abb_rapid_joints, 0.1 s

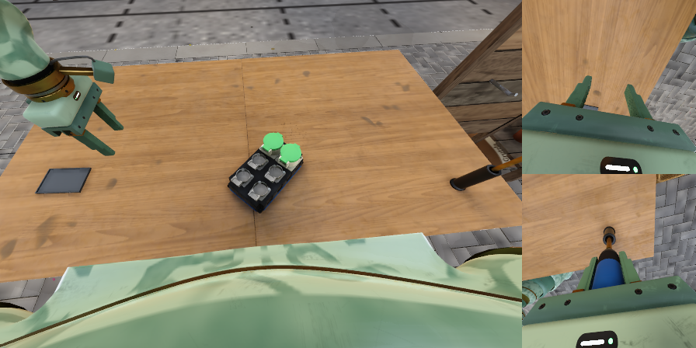R joints 90 95 -77 68 127 -113 8, 322 -715 243, 3 0 -100, 2 -100 0, 36. L joints 99 66 -83 120 -126 118 -76, 417 301 256, 0 0 -100, -100 0 0, 60. Torso joints 307. Base. Camera 141 -6 562, 45 -4 -89, -9 -100 0
T_ROB_R: MoveAbsJ [89.6,95.1,-77.2,67.6,126.8,-113.2,8.4], vmax, fine, tool0;
T_ROB_R: g_MoveTo 36.1;
T_ROB_L: MoveAbsJ [99.1,66.4,-83.2,120.1,-125.9,118.5,-76.1], vmax, fine, tool0;
T_ROB_L: g_MoveTo 60.2;
Set_torso [306.7];
Set_base [0.0,0.0,0.0];

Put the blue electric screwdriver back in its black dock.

T_ROB_R: MoveAbsJ [87.6,95.7,-79.8,68.3,125.9,-107.4,5.6], vmax, fine, tool0;
T_ROB_R: g_MoveTo 26.2;
